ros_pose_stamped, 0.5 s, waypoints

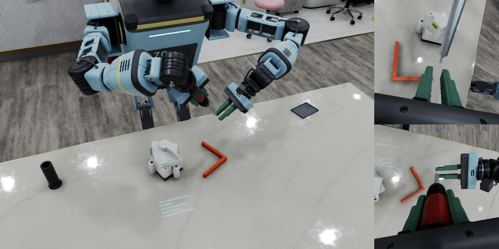R 513 -12 343, -32 51 -80, -16 80 58, 33. L 453 98 193, -3 -72 -69, -95 -20 25, 15. Camera 1219 -309 910, -70 25 -67, 34 94 0
right_pose: {position: {x: 0.5133, y: -0.0116, z: 0.3434}, orientation: {x: 0.124, y: -0.940, z: -0.290, w: 0.134}}
right_gripper: {position: 0.0334}
left_pose: {position: {x: 0.4529, y: 0.0976, z: 0.1927}, orientation: {x: 0.742, y: -0.542, z: 0.217, w: 0.329}}
left_gripper: {position: 0.0149}

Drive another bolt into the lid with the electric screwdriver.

right_pose: {position: {x: 0.5208, y: -0.0848, z: 0.3460}, orientation: {x: 0.323, y: -0.933, z: -0.149, w: 0.042}}
right_gripper: {position: 0.0201}
left_pose: {position: {x: 0.4597, y: 0.1997, z: 0.2330}, orientation: {x: 0.772, y: -0.563, z: 0.164, w: 0.245}}
